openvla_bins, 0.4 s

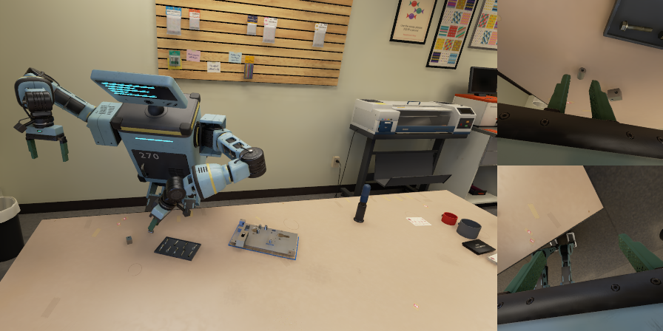R -752 -34 1094, -7 92 38, -99 -9 3, 110. L -380 239 1163, -53 73 43, -25 35 -90, 30. Base. Camera 731, 7 -92 -38

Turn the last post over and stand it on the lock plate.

128 128 128 128 128 128 255 131 131 128 140 112 170 69 128 128 128
